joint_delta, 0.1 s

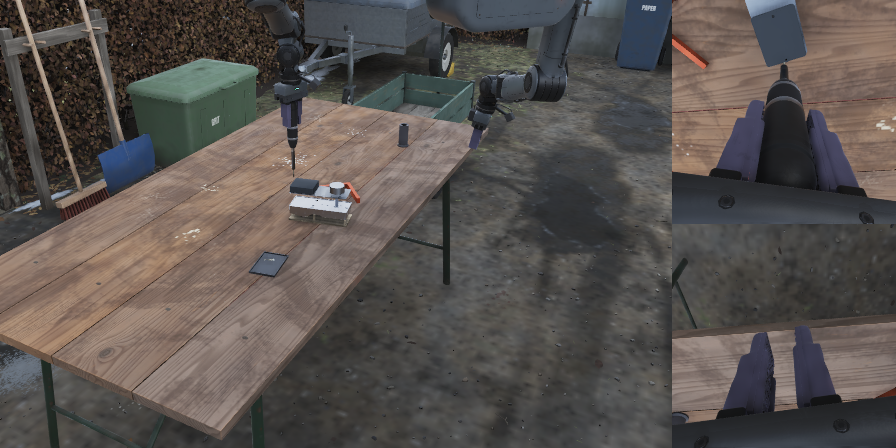R joints -2 -4 19 81 -20 -72 -46, 415 -287 183, 12 13 -98, -72 69 0, 20. L joints 69 48 -100 80 -62 -10 146, 487 346 324, 1 0 -100, -42 91 0, 33. Torso joints 755. Base. Camera -1262 929 975, 81 -34 -48, -38 -92 0

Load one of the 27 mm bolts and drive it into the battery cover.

L491497500488509505491467 B500500500
